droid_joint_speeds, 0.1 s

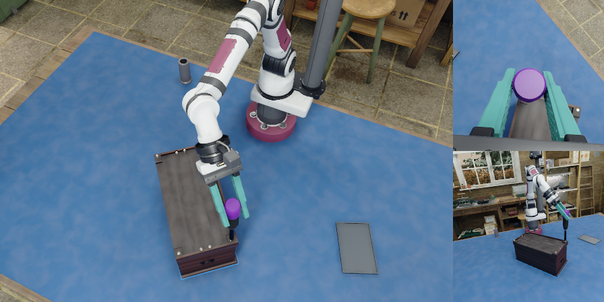R joints 4 21 88 22 62 90, 505 86 309, 40 48 -78, 77 -64 0, 35. Camera 835 221 1068, -51 -24 -82, -42 91 0

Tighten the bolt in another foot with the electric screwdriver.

[0.00, 0.00, 0.00, 0.00, 0.00, 0.00, 0.69]
